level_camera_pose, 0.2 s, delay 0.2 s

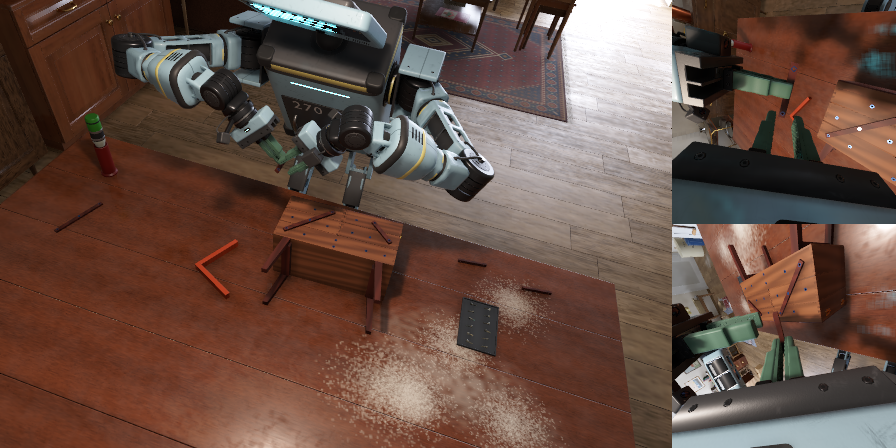R -64 734 901, 67 71 -21, -68 70 21, 5. L -43 716 857, -67 71 20, 68 70 -22, 24. Base. Camera 1019, 7 73 69, 100 -9 0
R484684475567571479432570521005 L489679464433571520568570478024 B500500500

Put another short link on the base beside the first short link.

R484684475567571479432570521000 L486682466433571521568570479024
